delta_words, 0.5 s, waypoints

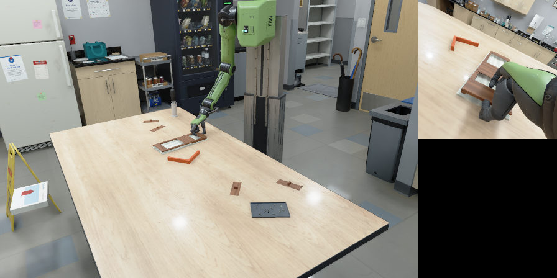R -94 767 1828, 0 96 -27, -77 -17 -61, 19, tips 16 24 106, 17 70 106, 6 44 65, -10 42 57. Base. Camera 778, -2 40 92, 100 4 0

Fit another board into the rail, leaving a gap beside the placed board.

R down 1 tipaway 0 close 2t500501499i500498500m500500502r500499502 B500500500
